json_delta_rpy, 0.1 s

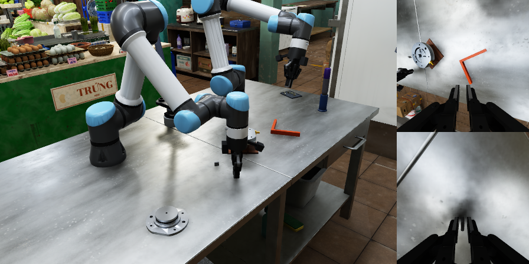R 551 -170 25, -1 0 -100, 71 -70 -1, 16. L 465 314 231, 0 -34 -94, 0 94 -34, 13. Camera 1184 -959 673, -65 62 -43, 70 71 -4

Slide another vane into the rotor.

{"right": {"position": {"x": -0.1, "y": 0.0, "z": 3.4}}}
